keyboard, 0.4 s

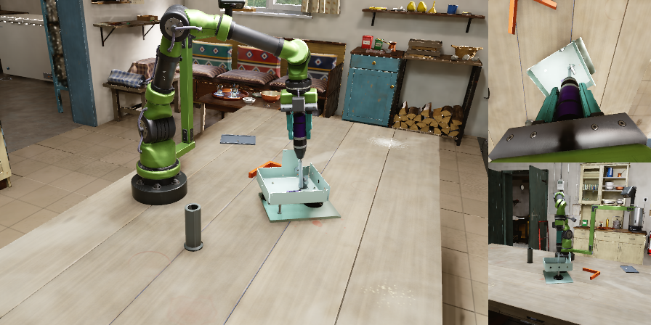R 169 371 1033, 12 99 0, 98 -12 -14, 37. Camera 1361, 2 41 91, 100 -4 0

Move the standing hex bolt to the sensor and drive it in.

> d1 r4 x10
